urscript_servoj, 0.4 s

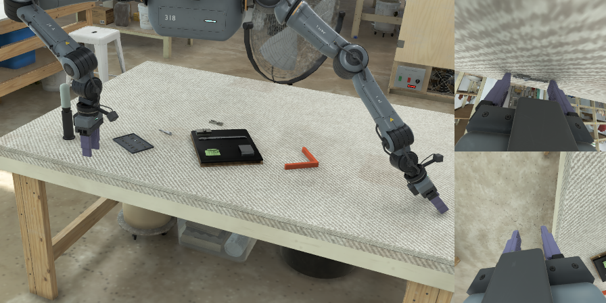R joints 84 50 -116 113 -63 -15 -114, 380 -259 912, 0 -1 -100, -100 10 0, 44. L joints 25 61 -78 31 -25 -22 -17, 235 874 778, -7 70 -71, -99 -10 0, 79. Torso joints 523. Base. Camera 1780 308 1663, -89 -9 -45, -12 99 6
servoj([1.4718, 0.8717, -2.0293, 1.9767, -1.1054, -0.2637, -1.9872]) # right
rq_move(136) # right
servoj([0.4290, 1.0595, -1.3578, 0.5402, -0.4385, -0.3829, -0.3028]) # left
rq_move(42) # left
set_torso([0.523])
set_base([0.000, 0.000, 0.0000])

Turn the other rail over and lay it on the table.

servoj([0.4281, 1.0529, -1.3573, 0.5296, -0.4343, -0.3825, -0.3030]) # left
rq_move(152) # left
